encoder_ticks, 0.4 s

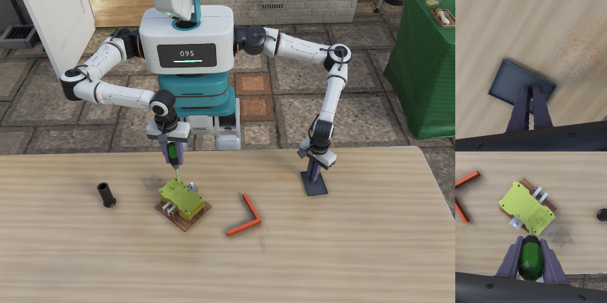R joints 98 20 -91 93 -82 92 83, 448 -45 208, -1 0 -100, -16 -99 0, 32. L joints 50 79 -70 100 -101 72 153, 387 458 15, 0 0 -100, -74 -67 0, 8. Torso joints 350. Base. Camera 1278 155 1173, -67 -2 -75, 1 100 -3
3165,2272,1013,3105,1119,3092,2989,32,2613,2946,1254,3181,899,2868,3792,8,350,0,0,2048

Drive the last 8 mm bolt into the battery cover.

3166,2273,1014,3106,1120,3092,2989,0,2614,2946,1253,3182,899,2868,3792,5,350,0,0,2048
